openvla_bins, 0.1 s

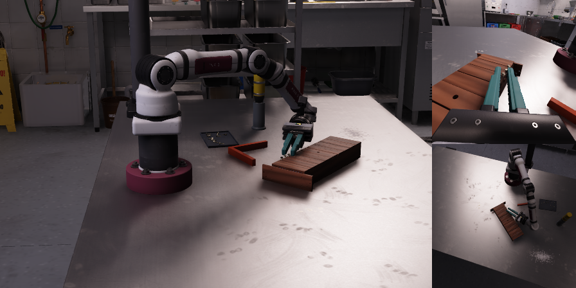R 195 19 1794, -30 44 -84, -95 -8 30, 12. Camera 621, -1 -95 -30

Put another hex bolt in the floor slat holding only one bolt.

127 121 128 128 128 128 38
